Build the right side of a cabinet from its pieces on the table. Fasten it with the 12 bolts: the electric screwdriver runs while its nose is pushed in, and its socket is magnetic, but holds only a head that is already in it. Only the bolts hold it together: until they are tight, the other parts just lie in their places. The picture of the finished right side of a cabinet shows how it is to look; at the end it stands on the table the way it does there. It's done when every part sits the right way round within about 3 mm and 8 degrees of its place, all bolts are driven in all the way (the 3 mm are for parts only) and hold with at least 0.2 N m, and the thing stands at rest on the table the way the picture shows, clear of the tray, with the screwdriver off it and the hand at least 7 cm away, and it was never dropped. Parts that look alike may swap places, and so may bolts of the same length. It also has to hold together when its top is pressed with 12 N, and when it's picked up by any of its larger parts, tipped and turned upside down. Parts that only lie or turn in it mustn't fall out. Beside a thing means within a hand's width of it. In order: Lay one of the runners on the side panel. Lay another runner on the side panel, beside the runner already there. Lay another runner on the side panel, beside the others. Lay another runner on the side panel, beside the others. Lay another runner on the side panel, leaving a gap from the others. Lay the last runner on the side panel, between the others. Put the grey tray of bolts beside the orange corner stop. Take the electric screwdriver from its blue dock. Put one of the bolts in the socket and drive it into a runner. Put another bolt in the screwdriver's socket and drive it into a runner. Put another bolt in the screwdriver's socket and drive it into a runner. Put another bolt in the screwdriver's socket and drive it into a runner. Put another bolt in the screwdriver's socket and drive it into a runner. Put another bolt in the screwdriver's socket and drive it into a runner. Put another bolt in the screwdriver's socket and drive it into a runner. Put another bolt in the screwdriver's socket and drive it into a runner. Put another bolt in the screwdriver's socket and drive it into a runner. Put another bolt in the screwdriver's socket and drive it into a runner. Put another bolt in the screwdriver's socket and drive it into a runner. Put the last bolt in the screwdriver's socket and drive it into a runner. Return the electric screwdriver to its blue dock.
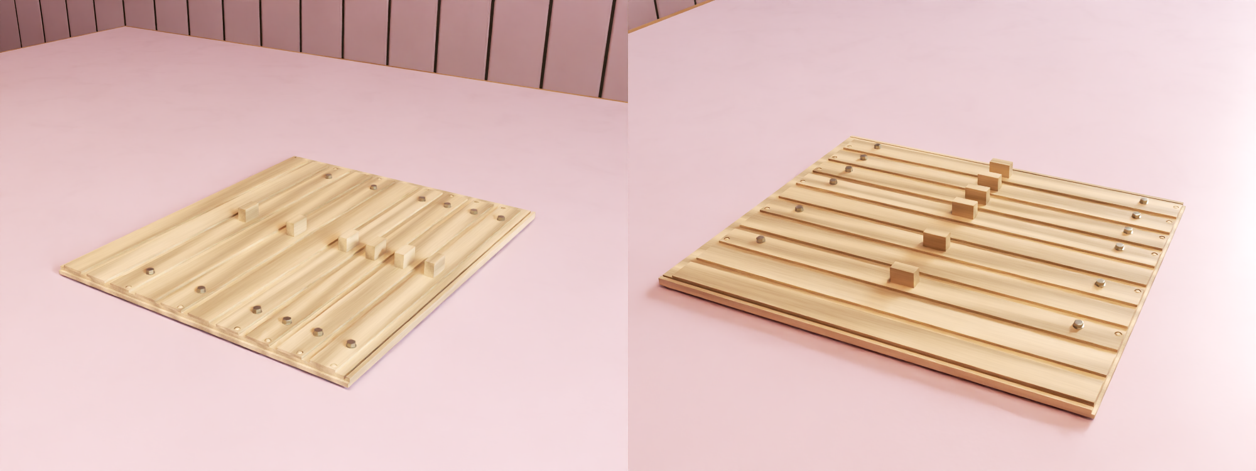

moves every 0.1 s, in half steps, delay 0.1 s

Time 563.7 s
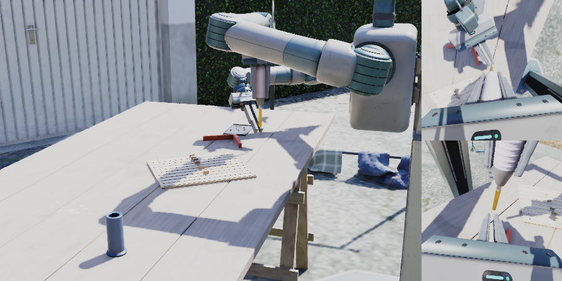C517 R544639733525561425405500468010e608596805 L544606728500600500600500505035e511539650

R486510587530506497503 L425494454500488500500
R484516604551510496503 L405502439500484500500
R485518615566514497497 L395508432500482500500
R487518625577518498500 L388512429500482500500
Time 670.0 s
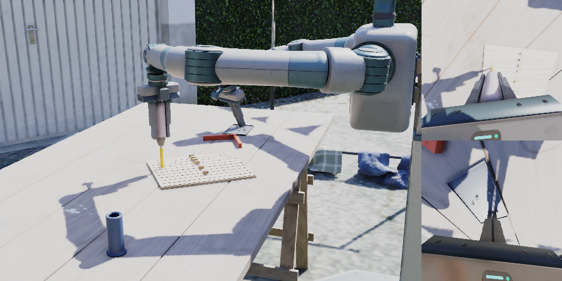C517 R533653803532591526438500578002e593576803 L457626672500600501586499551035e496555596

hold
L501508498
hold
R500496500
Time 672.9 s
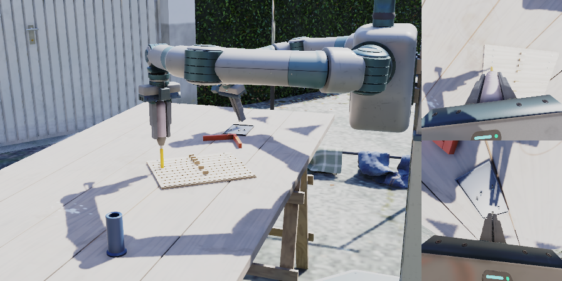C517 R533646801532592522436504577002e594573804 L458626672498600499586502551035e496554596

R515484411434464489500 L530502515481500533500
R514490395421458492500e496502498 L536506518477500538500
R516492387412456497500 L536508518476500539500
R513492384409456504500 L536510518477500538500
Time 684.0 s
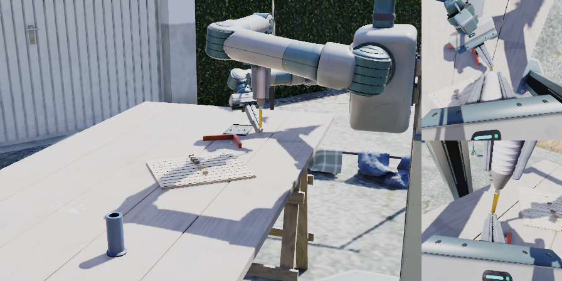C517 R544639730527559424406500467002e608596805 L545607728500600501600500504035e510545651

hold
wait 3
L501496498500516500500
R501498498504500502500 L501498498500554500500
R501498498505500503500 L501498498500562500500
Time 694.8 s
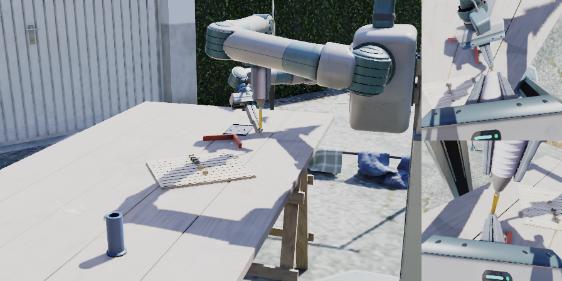C517 R544639730525562426405500467001e608596805 L545608728500600501596499529035e510545650

R501496498 L502498496500460500500
L502498496500532500500
L502496496500586500500
L501496498500608500500
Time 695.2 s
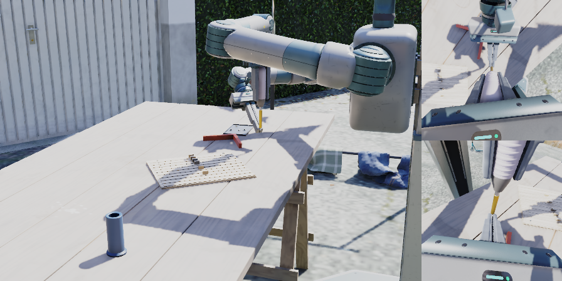C517 R544639730525562426405500467002e608596805 L545608728500600501590499544035e510544650

L501496498500612500500
L501496498500612500500
L501496498502612501500
L499496497502604501500
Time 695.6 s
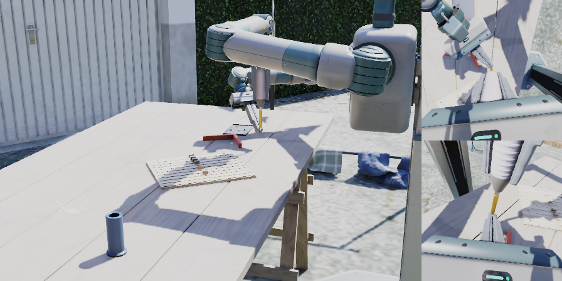C517 R544639730525562426405500467001e608596805 L545608728500600500598500480035e510547651

L499496497500558500500
R502498496 L499494497500506500500
L501494498500480500500
hold
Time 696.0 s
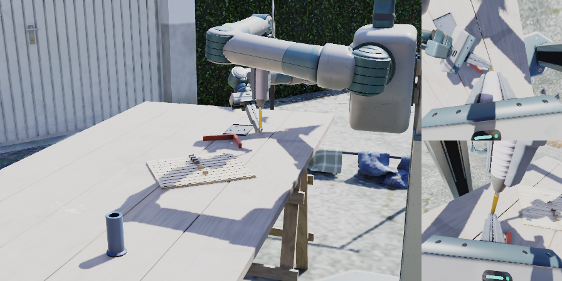C517 R544639730525562425405500468000e608596805 L544608728501600500588499452035e510548651

hold
L502494496
hold
hold
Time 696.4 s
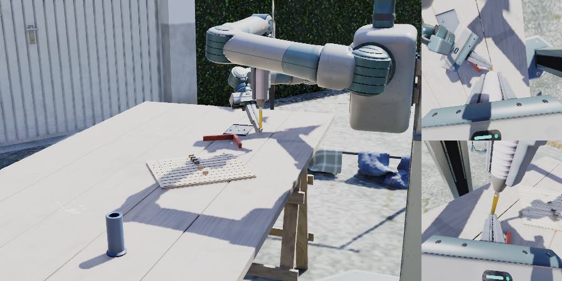C517 R544639730525562425405500468001e608596805 L545608728501600500590499457035e510548651

hold
hold
hold
L501494498
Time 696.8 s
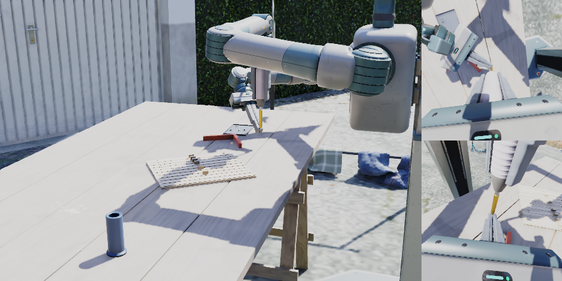C517 R544639730525562425405500467001e608596805 L545608728501600500590499457035e510548651

hold
hold
hold
hold
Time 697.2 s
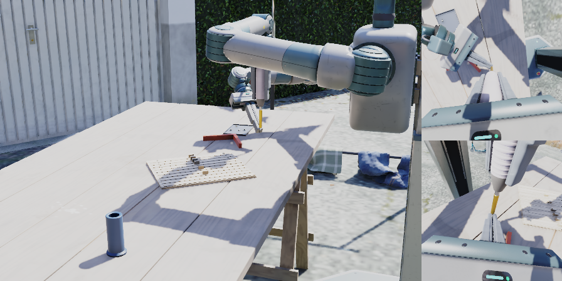C517 R544639730525562425405500467001e608596805 L545608728501600500590499457035e510548651

R502498496502500501500 L502496496502510501500
R501498498504500500500 L501498498502546501500
R501498498506500501500 L500498500502568501500
L498498499500522500500
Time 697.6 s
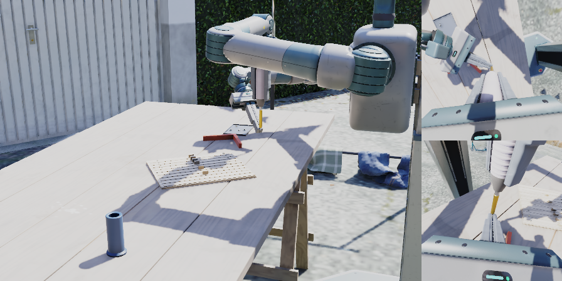C517 R544639730525563426405500467001e608596805 L545608728501600500584500445035e510548651

L499498497500452500500
L502496496502394501500
L503496495501372503500
L502496496501364503500
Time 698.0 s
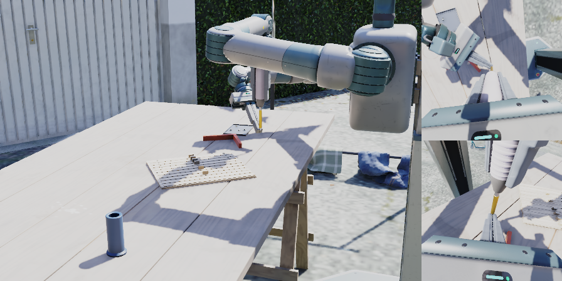C517 R544639730525564427405500468001e608595806 L545608728501600500595499468035e510548651

L502498496500364500500
L504498497500364500500
L504498497500384500500
L504498497501460503500
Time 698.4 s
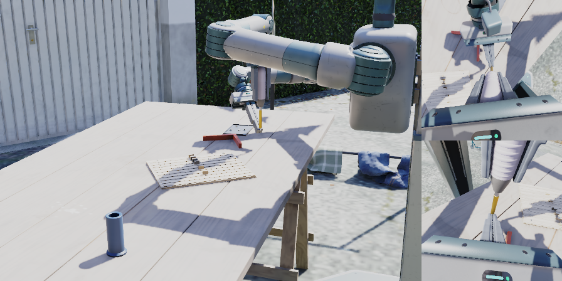C517 R544639730525564427405500467001e608595806 L545608728501600501589499545035e510545651

L502498496502546501500
L500498496500608500500
R501496498 L499498497500630500500
L499496497500636500500
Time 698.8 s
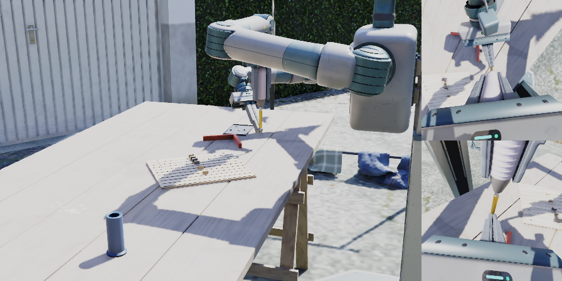C517 R544639730525564427405500467000e608595806 L545608728500600501597500524035e510545651

L499494497500626500500
L501494498500588500500
hold
L502496496500514500500
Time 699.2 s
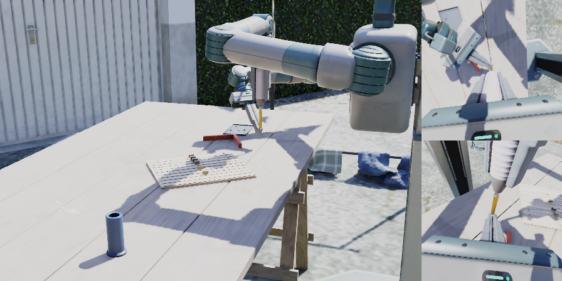C517 R544639730525564427405500467002e608595806 L545608728501600500592500460035e510548651

hold
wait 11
L501494498
hold
L502492496
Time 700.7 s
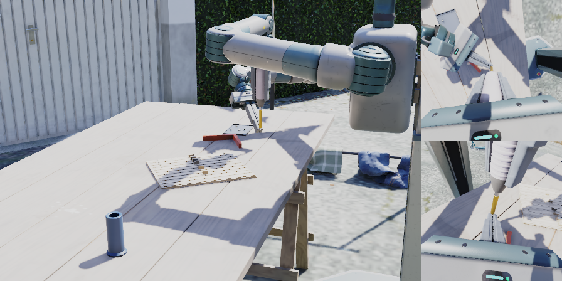C517 R544639730525564427405500467002e608595806 L545608728501600501590500457035e510548651

hold
hold
R501500498502500501500
hold
